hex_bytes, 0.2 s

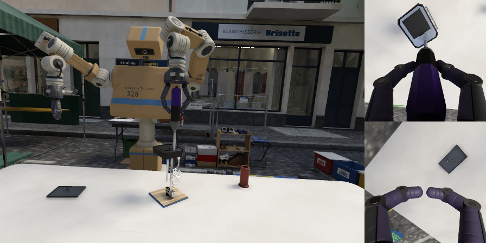R -538 129 789, 0 100 1, 69 0 -73, 4, tips 0 -12 129, 0 9 129. L -23 55 671, 0 100 -6, 99 1 12, 27, tips 0 23 146, 0 -20 146. Base. Camera 409, 1 14 99, 100 -4 0

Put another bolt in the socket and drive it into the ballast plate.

7F493E9D88177F661DEE680080080080080080083173C7568B07D27DAE6F800800800800800800800800800
